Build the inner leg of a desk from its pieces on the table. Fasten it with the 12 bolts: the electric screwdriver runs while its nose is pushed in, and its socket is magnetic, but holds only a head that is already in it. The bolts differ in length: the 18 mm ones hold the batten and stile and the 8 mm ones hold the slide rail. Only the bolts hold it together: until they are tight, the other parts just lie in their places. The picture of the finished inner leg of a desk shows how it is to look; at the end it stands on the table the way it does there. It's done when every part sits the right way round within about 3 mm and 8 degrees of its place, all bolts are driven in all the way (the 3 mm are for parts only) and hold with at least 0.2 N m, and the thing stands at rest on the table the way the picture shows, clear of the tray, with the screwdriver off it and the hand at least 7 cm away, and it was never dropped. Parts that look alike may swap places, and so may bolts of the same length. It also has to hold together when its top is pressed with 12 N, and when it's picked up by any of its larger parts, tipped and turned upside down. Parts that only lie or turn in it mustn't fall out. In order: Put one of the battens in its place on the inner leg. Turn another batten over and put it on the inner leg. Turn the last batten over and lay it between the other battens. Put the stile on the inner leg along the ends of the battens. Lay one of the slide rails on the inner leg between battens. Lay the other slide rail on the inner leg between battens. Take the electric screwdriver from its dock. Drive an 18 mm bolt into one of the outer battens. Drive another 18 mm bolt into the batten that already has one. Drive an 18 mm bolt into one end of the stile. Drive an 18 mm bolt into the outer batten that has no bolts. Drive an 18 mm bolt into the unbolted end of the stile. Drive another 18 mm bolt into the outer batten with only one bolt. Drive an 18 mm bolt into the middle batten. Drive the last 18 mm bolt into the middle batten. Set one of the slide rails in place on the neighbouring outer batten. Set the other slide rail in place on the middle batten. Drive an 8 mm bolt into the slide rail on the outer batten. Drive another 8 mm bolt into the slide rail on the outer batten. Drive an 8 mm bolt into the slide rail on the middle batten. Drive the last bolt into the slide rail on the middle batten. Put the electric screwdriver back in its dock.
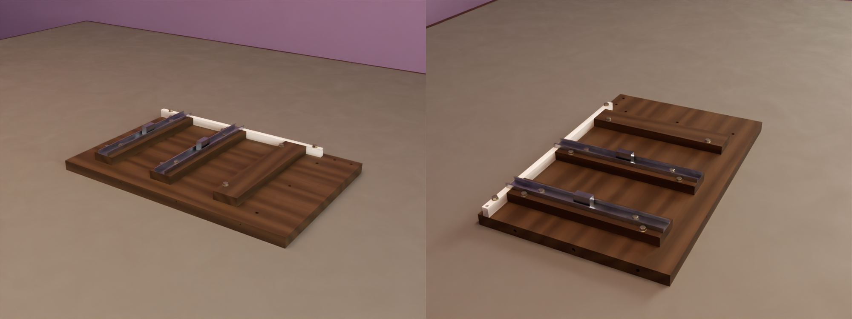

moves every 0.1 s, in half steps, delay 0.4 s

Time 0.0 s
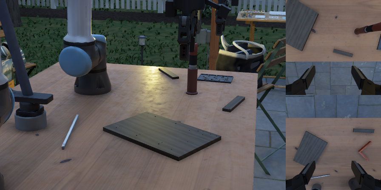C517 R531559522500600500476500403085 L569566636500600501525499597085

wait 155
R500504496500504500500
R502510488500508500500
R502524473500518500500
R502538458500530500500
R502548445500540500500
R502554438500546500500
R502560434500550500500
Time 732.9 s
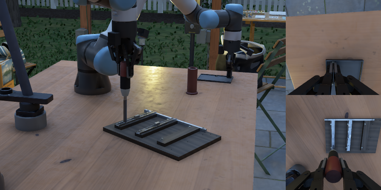C517 R491588591501600502572500431031 L600632741499600500470500405001

hold
hold
hold
hold
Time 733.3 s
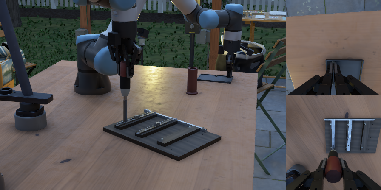C517 R491588591501600502572500431031 L600632741499600500470500405001

hold
hold
hold
hold
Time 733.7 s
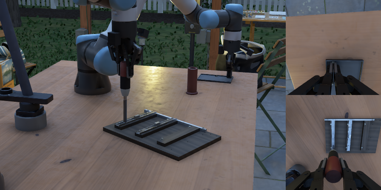C517 R491588591501600502572500431031 L600632741499600500470500405001

hold
hold
hold
hold
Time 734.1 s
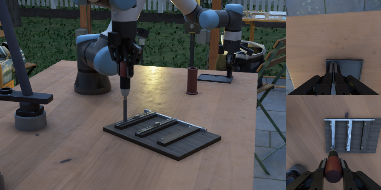C517 R491588591501600502572500431031 L600632741499600500470500405001

hold
hold
hold
hold
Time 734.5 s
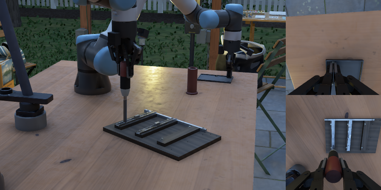C517 R491588591501600502572500431031 L600632741499600500470500405001

hold
hold
hold
hold
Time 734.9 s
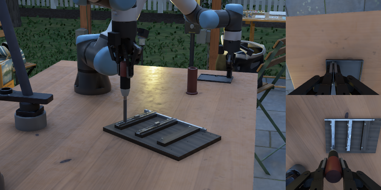C517 R491588591501600502572500431031 L600632741499600500470500405001

hold
hold
hold
hold
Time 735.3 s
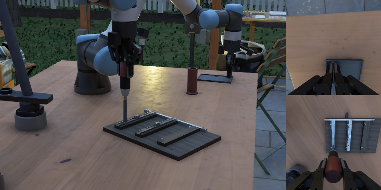C517 R491588591501600502572500431031 L600632741499600500470500405001

hold
hold
hold
hold
